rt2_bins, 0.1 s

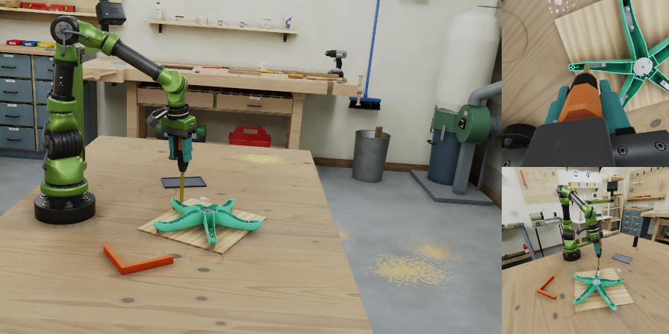R 330 51 189, 9 14 -99, 84 -55 0, 36. Camera 527 -1404 626, 1 95 -30, 100 2 7

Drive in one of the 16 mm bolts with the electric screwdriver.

0 128 129 130 127 128 128 185
